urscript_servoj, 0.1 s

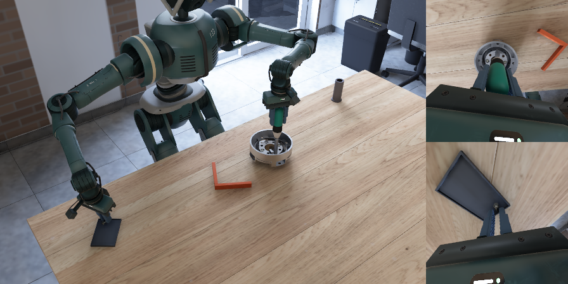R joints -8 80 -5 77 -86 82 54, 322 -572 23, -8 21 -97, -93 -36 0, 12. L joints 89 25 -83 94 -91 97 43, 467 76 191, 0 1 -100, -42 -91 -1, 35. Torso joints 352. Base. Camera 1354 -945 1130, -61 50 -61, 64 77 -2
servoj([-0.1434, 1.3883, -0.0847, 1.3424, -1.5067, 1.4360, 0.9428]) # right
rq_move(228) # right
servoj([1.5510, 0.4412, -1.4459, 1.6346, -1.5837, 1.6956, 0.7560]) # left
rq_move(175) # left
set_torso([0.352])
set_base([0.000, 0.000, 0.0000])

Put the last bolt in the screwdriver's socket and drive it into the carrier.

servoj([-0.1117, 1.3706, -0.1050, 1.3303, -1.5254, 1.4428, 0.9405]) # right
servoj([1.5372, 0.4441, -1.4543, 1.6364, -1.5939, 1.6809, 0.7530]) # left
rq_move(220) # left
